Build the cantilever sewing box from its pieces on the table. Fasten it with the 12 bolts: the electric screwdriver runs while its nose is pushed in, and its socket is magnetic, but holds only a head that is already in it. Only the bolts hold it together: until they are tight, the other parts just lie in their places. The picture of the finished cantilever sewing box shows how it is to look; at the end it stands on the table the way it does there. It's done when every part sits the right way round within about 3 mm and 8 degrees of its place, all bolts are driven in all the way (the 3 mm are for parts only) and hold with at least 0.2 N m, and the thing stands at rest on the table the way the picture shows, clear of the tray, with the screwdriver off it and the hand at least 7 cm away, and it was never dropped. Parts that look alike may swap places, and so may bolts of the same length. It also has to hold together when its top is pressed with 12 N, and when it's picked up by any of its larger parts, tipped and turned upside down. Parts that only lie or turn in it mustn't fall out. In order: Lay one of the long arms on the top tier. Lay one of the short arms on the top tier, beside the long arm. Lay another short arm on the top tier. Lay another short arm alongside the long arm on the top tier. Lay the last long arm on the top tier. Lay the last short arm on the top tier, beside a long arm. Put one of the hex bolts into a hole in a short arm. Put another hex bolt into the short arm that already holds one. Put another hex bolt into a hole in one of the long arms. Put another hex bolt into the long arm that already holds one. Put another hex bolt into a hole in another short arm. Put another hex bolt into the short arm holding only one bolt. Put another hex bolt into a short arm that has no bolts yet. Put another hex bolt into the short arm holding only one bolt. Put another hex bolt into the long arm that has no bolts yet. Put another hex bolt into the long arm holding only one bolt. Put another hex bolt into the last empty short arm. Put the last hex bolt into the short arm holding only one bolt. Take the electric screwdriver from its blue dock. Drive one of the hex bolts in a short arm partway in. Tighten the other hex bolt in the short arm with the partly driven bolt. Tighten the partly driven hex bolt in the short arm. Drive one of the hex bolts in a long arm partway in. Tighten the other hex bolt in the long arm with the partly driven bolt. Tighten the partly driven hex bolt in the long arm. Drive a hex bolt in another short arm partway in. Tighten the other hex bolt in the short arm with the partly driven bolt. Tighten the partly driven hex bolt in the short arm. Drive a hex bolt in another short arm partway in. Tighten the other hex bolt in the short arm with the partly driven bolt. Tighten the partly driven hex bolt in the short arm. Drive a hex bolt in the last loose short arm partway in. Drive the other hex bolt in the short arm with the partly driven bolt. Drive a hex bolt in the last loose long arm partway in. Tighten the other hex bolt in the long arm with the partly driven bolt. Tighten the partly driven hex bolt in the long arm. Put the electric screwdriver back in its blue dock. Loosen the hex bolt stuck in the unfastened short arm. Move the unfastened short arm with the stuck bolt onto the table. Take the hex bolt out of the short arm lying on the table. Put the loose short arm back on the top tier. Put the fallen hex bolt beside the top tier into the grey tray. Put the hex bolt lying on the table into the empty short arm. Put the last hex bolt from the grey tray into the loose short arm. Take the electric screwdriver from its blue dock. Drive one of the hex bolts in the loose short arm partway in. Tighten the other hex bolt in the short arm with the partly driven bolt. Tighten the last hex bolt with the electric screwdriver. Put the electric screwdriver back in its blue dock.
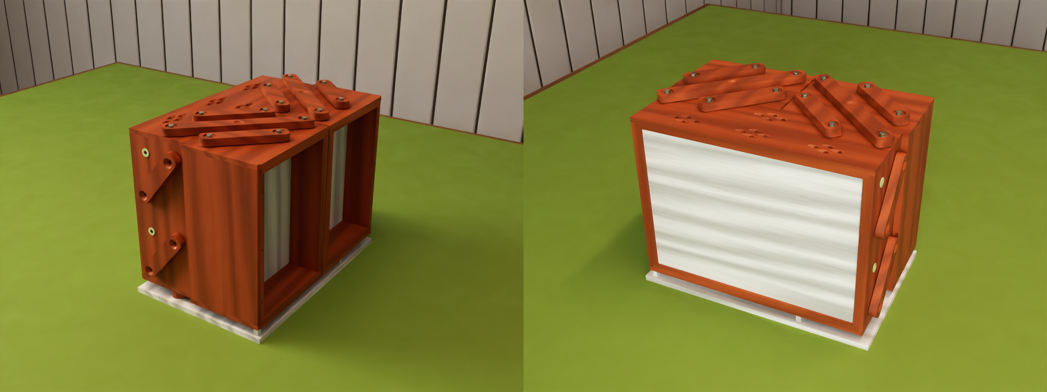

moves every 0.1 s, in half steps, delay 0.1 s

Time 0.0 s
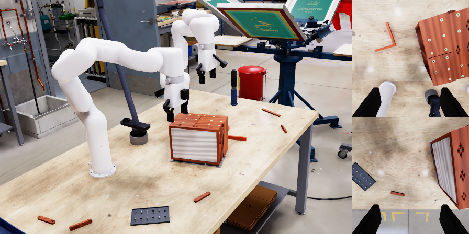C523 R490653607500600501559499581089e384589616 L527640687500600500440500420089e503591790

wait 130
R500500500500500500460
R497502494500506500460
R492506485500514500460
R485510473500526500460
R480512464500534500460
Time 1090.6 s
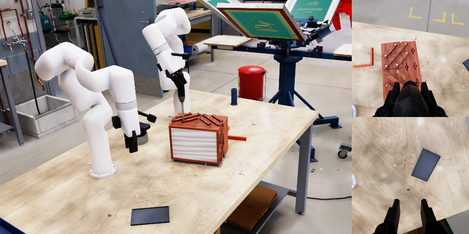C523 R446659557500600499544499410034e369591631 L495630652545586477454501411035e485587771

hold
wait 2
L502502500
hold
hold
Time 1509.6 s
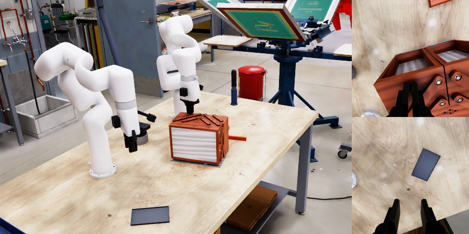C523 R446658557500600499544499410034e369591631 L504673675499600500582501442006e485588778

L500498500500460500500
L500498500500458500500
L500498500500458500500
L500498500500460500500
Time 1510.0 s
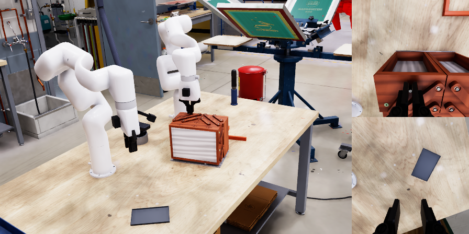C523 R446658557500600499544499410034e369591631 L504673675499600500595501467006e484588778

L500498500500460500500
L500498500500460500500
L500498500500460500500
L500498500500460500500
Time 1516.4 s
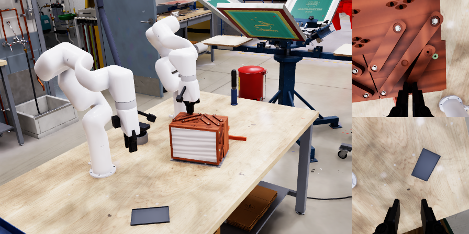C523 R446658557500600499544499410034e369591631 L504673676500600499415501552006e466592774

hold
hold
hold
hold
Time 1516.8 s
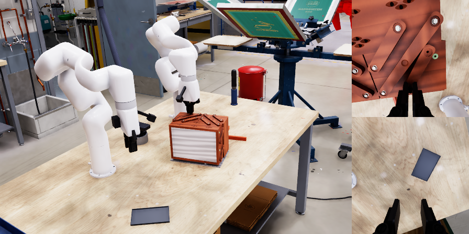C523 R446658557500600499544499410034e369591631 L504673676500600499415501552006e466592774

hold
hold
hold
hold
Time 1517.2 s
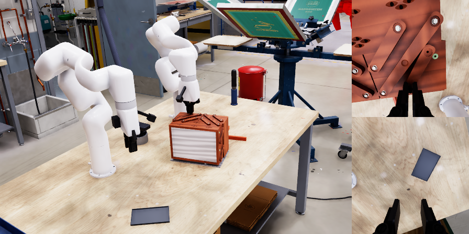C523 R446658557500600499544499410034e369591631 L504673676500600499415501552006e466592774

hold
hold
hold
hold
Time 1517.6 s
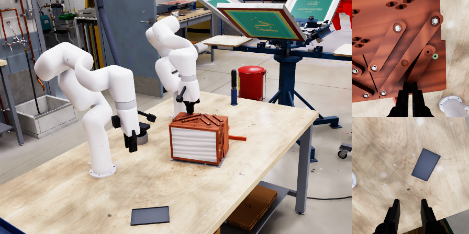C523 R446658557500600499544499410034e369591631 L504673676500600499415501552006e466592774

hold
hold
hold
hold
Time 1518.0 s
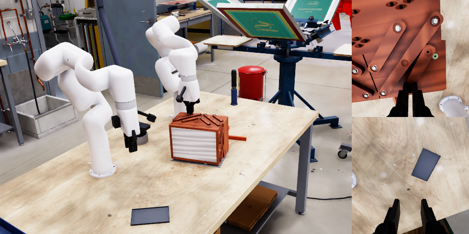C523 R446658557500600499544499410034e369591631 L504673676500600499415501552006e466592774

hold
hold
hold
hold
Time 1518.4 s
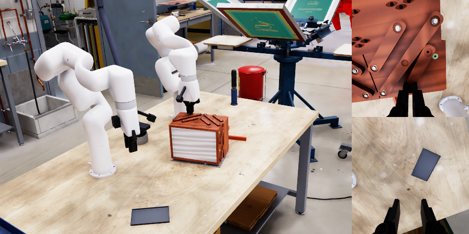C523 R446658557500600499544499410034e369591631 L504673676500600499415501552006e466592774

hold
hold
hold
hold
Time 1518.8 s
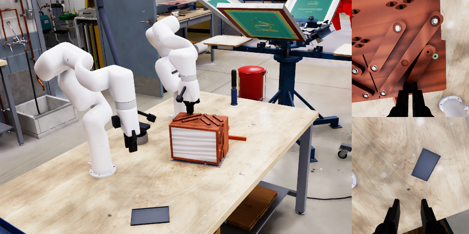C523 R446658557500600499544499410034e369591631 L504673676500600499415501552006e466592774

hold
hold
hold
hold
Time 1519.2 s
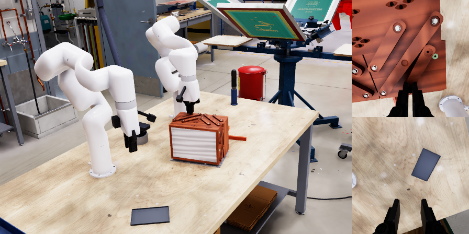C523 R446658557500600499544499410034e369591631 L504673676500600499415500552006e466592774

hold
hold
hold
hold
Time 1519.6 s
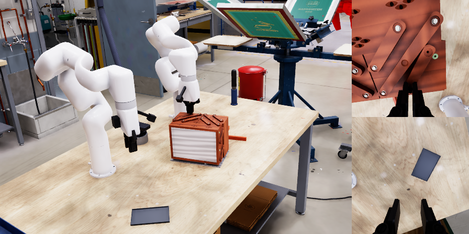C523 R446658557500600499544499410034e369591631 L504673676500600499415500552006e466592774

hold
hold
hold
hold
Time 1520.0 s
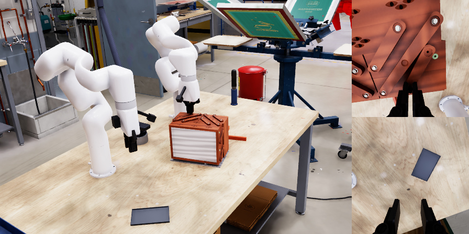C523 R446658557500600499544499410034e369591631 L504673676500600499415500552006e466592774

hold
hold
hold
hold
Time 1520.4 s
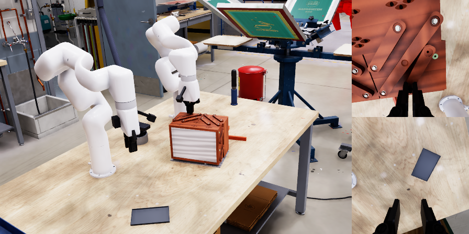C523 R446658557500600499544499410034e369591631 L504673676500600499415500552006e466592774

hold
hold
hold
hold
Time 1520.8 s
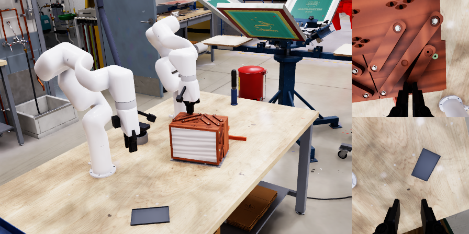C523 R446658557500600499544499410034e369591631 L504673676500600499415500552006e466592774

hold
hold
hold
hold
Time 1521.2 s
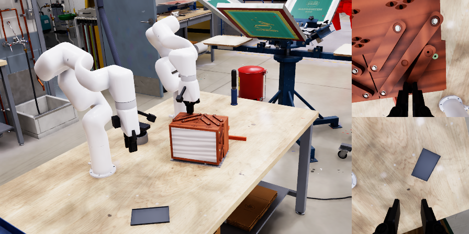C523 R446658557500600499544499410034e369591631 L504673676500600499415500552006e466592774

hold
L500498500
hold
L500500500
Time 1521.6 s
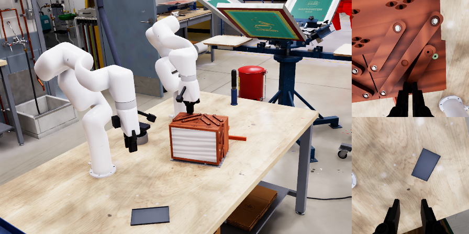C523 R446658557500600499544499410034e369591631 L504673676500600499415501552006e466592774

L500500500500500500514
L500500500500500500510
hold
L500500500
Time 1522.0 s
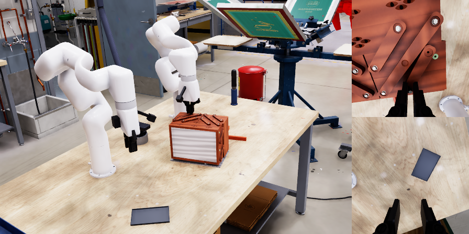C523 R446658557500600499544499410034e369591631 L504673676500600499415501553014e466592774

hold
hold
hold
hold
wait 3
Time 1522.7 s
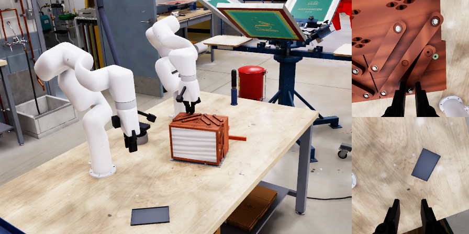C523 R446658557500600499544499410034e369591631 L504673676500600499415501552016e466592774

hold
hold
hold
hold
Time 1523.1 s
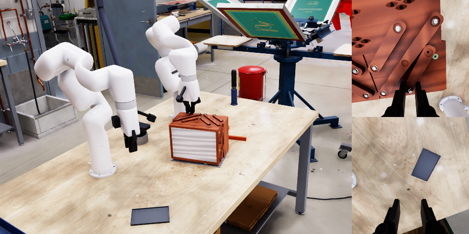C523 R446658557500600499544499410034e369591631 L504673676500600499415501552016e466592774

hold
hold
hold
L500500500500508500500
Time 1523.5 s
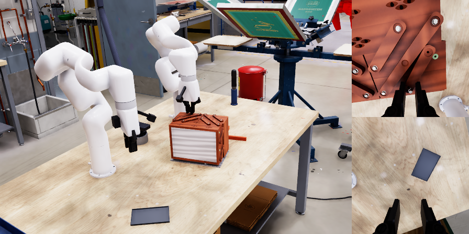C523 R446658557500600499544499410034e369591631 L504673676500600499415501552016e466592774

L500500500500516500500
L500502502500526500500
L500500502500534500500
L500500500500540500500
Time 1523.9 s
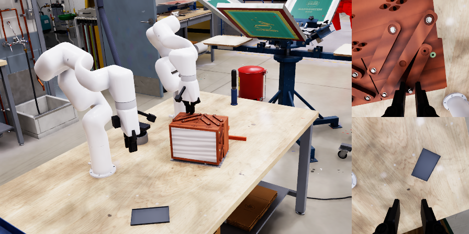C523 R446658557500600499544499410034e369591631 L504673676500600499421501561016e467592774

L500500500500540500500
L500500500500540500500
L500500500500540500500
L500500500500540500500
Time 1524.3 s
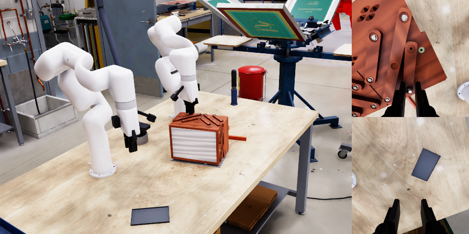C523 R446658557500600499544499410034e369591631 L504673676500600499441501581016e469591775

L500500500500540500500
L500500500500540500500
L500500500500540500500
L500500500500540500500
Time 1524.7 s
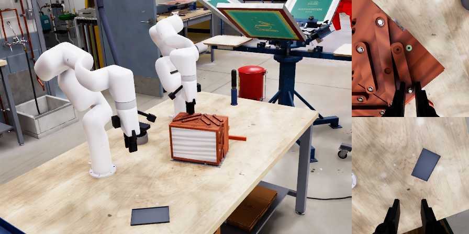C523 R446658557500600499544499410034e369591631 L504673676500600499466501594016e471590775

L500500500500540500500
L498500500500540500500
L500500500500540500500
L500500500500540500500
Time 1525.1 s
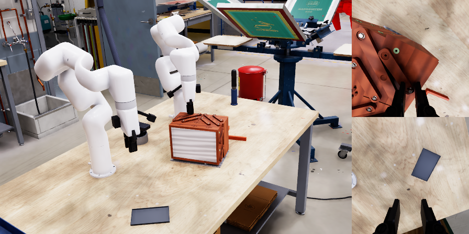C523 R446658557500600499544499410034e369591631 L504673676500600499495501600016e473590776

L500500500500540500500
L500500500500540500500
L500500500500540500500
L500500500500540500500
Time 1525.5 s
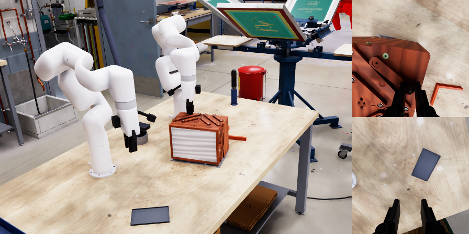C523 R446658557500600499544499410034e369591631 L504673676499600499523501597016e475589776

L502500500500540500500
L500500500500540500500
L500500500500540500500
L500500500500540500500
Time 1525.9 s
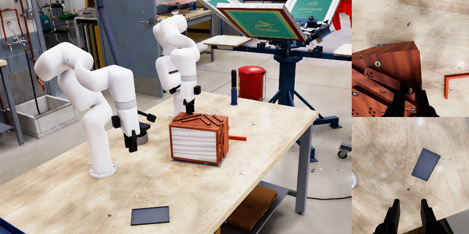C523 R446658557500600499544499410034e369591631 L505673676499600499550501587016e477589777

L500500500500540500500
L502498500500540500500
L498500500500540500500
L502500500500540500500
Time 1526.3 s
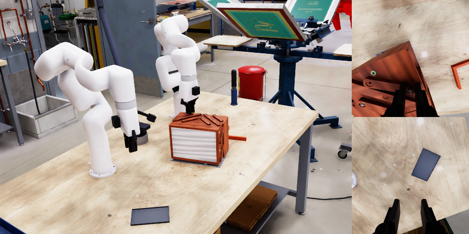C523 R446658557500600499544499410034e369591631 L504673676499600500573501569016e478589777

L500500500500540500500
L500498500500540500500
L500498500500540500500
L500500500500540500500
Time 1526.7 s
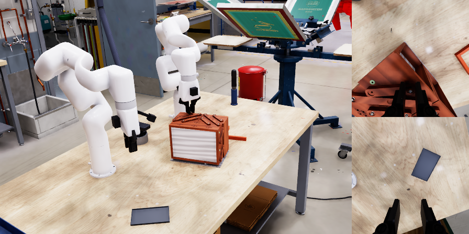C523 R446658557500600499544499410034e369591631 L505673676499600500589501545016e480589777

L500500500500540500500
L500500500500540500500
L500500500500540500500
L500500500500540500500
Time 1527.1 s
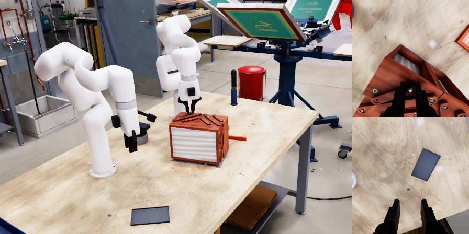C523 R446658557500600499544499410034e369591631 L505673676499600500598501518016e481588778

L500500500500540500500
L500500500500540500500
L500500500500540500500
L500500500500540500500
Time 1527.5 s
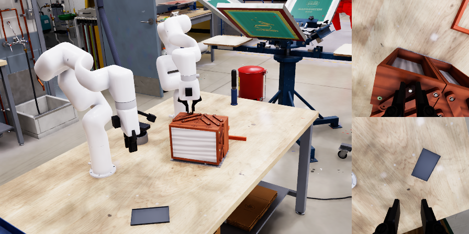C523 R446658557500600499544499410034e369591631 L505673676499600500599501489016e483588778

L500500500500540500500
L500500500500540500500
L500500500500538500500
L500500500502540500500
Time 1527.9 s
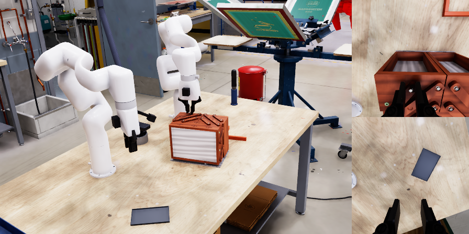C523 R446658557500600499544499410034e369591631 L504673676499600500592501461016e484588778

L500500500500540500500
L502500500500540500500
L500500502500540500500
L498500500500540500500
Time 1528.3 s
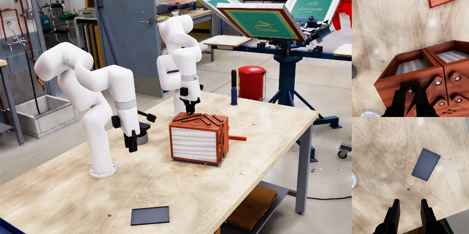C523 R446658557500600499544499410034e369591631 L505673676499600500578501437016e485588778

L502498500500540500500
L500498500500540500500
L500500500500538500500
L500500500500532500500
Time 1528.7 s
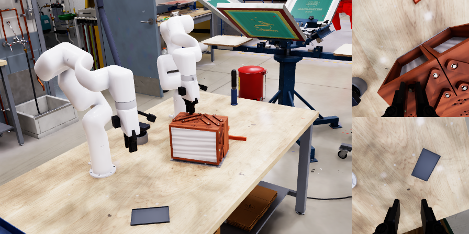C523 R446658557500600499544499410034e369591631 L504673676500600501556501417016e486588779

L500500500500524500500
L500500500500512500500
L500500500500504500500
hold
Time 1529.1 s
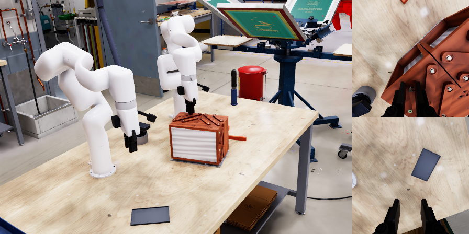C523 R446658557500600499544499410034e369591631 L504673676500600501541501409016e487588779

L500500500
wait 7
L500500498
L500502498
L500502498
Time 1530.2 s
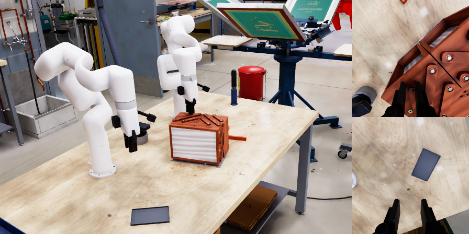C523 R446658557500600499544499410034e369591631 L504673676500600501540501409016e487588779

hold
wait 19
L500500500500500500484
hold
hold
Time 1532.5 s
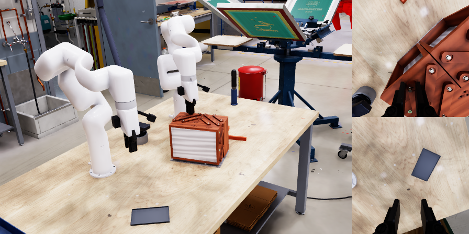C523 R446658557500600499544499410034e369591631 L504673675500600501540501409016e487588778

hold
hold
hold
hold
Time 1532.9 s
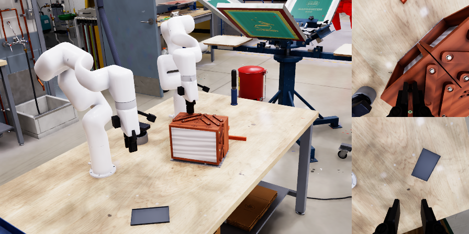C523 R446658557500600499544499410034e369591631 L504673675500600501540501408006e487588778

L500500498
hold
hold
hold
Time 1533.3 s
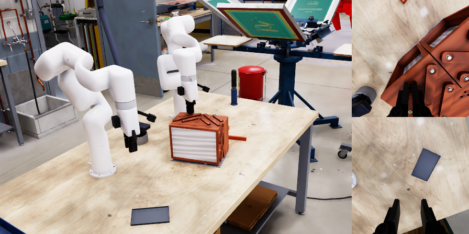C523 R446658557500600499544499410034e369591631 L504673675500600501540501409006e487588778

hold
hold
hold
hold
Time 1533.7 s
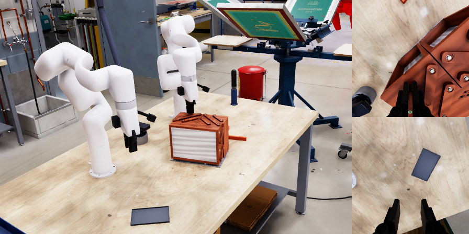C523 R446658557500600499544499410034e369591631 L504673675500600501540501409006e487588778

hold
hold
hold
hold
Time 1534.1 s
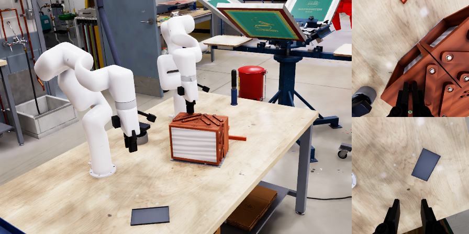C523 R446658557500600499544499410034e369591631 L504673675500600501540501409006e487588778

hold
hold
hold
hold
